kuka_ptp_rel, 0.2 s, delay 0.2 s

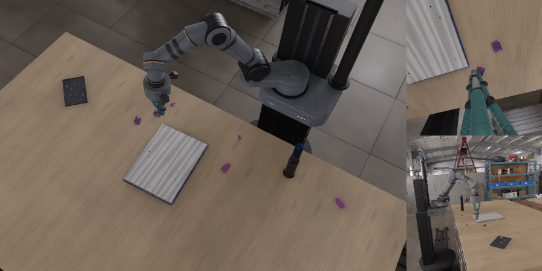R joints 59 -18 29 93 -19 68 -90, 433 -390 68, 0 0 -100, 50 -86 1, 5. Torso joints 607. Base. Camera 1207 263 1475, -46 -27 -84, -52 85 2

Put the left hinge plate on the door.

PTP_REL {A1 0.10, A2 -2.52, A3 -0.40, A4 1.79, A5 1.40, A6 -1.87, A7 -8.50}
GRIP(2.1)
